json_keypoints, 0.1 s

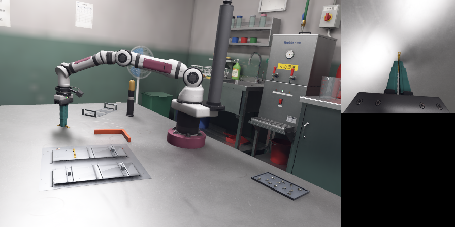R 436 -363 15, 0 0 -100, 80 60 -1, 3. Camera 711 862 376, -57 -79 -22, -82 56 10
{"arm": {"points": [437.0, -362.8, 134.6, 427.1, -370.1, 14.7, 445.8, -356.3, 14.5]}}

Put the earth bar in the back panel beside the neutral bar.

{"arm": {"points": [436.5, -363.6, 138.1, 426.3, -371.2, 18.2, 445.6, -357.0, 18.0]}}
